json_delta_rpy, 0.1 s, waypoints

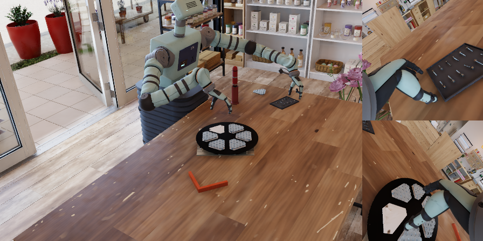R 501 -257 148, 0 0 -100, 98 18 0, 81, tips 13 -10 103, 18 89 104, 3 89 105. L 663 321 22, -9 -25 -96, -95 30 1, 42, tips 13 -2 105, 13 -77 105, 5 -37 62. Base. Camera 1378 -1670 1007, -55 68 -48, 80 60 -7

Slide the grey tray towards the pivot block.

{"right": {"position": {"x": -0.4, "y": -0.3, "z": 0.1}, "rotation": {"roll": 0.0, "pitch": -0.3, "yaw": -0.5}, "thumb": {"thumb_x": 0.0, "thumb_y": -0.9, "thumb_z": 0.0}, "index": {"index_x": 0.0, "index_y": 0.1, "index_z": 0.3}, "middle": {"middle_x": 0.0, "middle_y": 0.2, "middle_z": 0.0}}, "left": {"position": {"x": -1.2, "y": 0.5, "z": -9.3}, "rotation": {"roll": 0.2, "pitch": -0.1, "yaw": 0.0}, "thumb": {"thumb_x": -0.1, "thumb_y": -0.1, "thumb_z": 0.0}, "index": {"index_x": 0.0, "index_y": -0.2, "index_z": 0.0}, "middle": {"middle_x": 0.0, "middle_y": -0.4, "middle_z": -0.3}}, "base": {"forward": 0.6, "left": 0.7, "turn_left": -0.1}}
